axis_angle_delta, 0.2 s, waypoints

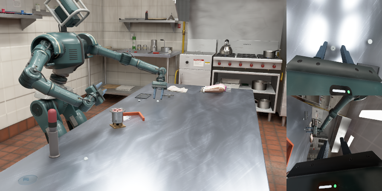R 358 -129 205, -1 97 25, -48 -23 85, 37. L 540 426 32, 1 -51 -86, -100 -1 0, 44. Base. Camera 1100 -1589 553, -31 92 -24, 95 32 1

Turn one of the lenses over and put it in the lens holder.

right position: 0.0 1.2 0.3; gripper: 3.2
left position: 0.0 0.0 0.0
